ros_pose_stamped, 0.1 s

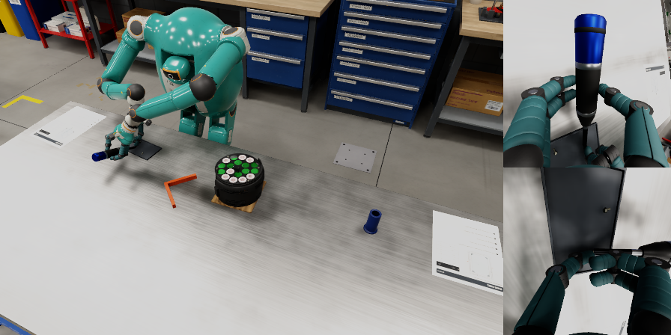R 370 -121 20, 32 -1 -95, 95 -3 32, 0, tips 0 2 144, 12 11 108, -12 11 109. L 512 -123 72, 34 -55 -77, -27 -84 47, 28, tips 0 23 145, 12 -22 146, -12 -22 146. Base. Camera 1305 875 1007, -68 -31 -67, -41 91 -1
right_pose: {position: {x: 0.3698, y: -0.1206, z: 0.0197}, orientation: {x: 0.707, y: 0.688, z: 0.115, w: 0.118}}
right_gripper: {position: 0.0000}
right_thumb: {thumb_x: 0.0000, thumb_y: 0.0024, thumb_z: 0.1442}
right_index: {index_x: 0.0115, index_y: 0.0110, index_z: 0.1082}
right_middle: {middle_x: -0.0115, middle_y: 0.0107, middle_z: 0.1086}
left_pose: {position: {x: 0.5124, y: -0.1228, z: 0.0721}, orientation: {x: 0.936, y: -0.086, z: 0.207, w: 0.272}}
left_gripper: {position: 0.0282}
left_thumb: {thumb_x: 0.0000, thumb_y: 0.0232, thumb_z: 0.1450}
left_index: {index_x: 0.0115, index_y: -0.0222, index_z: 0.1464}
left_middle: {middle_x: -0.0115, middle_y: -0.0220, middle_z: 0.1462}
base: {forward: 0.0000, left: 0.0000, turn_left: 0.000}

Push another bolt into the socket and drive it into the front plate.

right_pose: {position: {x: 0.3694, y: -0.1207, z: 0.0194}, orientation: {x: 0.707, y: 0.688, z: 0.114, w: 0.118}}
right_thumb: {thumb_x: 0.0000, thumb_y: 0.0008, thumb_z: 0.1453}
right_index: {index_x: 0.0115, index_y: 0.0116, index_z: 0.1086}
right_middle: {middle_x: -0.0115, middle_y: 0.0105, middle_z: 0.1089}
left_pose: {position: {x: 0.5132, y: -0.1226, z: 0.0734}, orientation: {x: 0.918, y: -0.098, z: 0.202, w: 0.327}}
left_gripper: {position: 0.0131}
left_thumb: {thumb_x: 0.0000, thumb_y: -0.0021, thumb_z: 0.1343}
left_index: {index_x: 0.0115, index_y: -0.0021, index_z: 0.1385}
left_middle: {middle_x: -0.0115, middle_y: -0.0031, middle_z: 0.1397}
base: {forward: 0.0000, left: -0.0001, turn_left: 0.000}
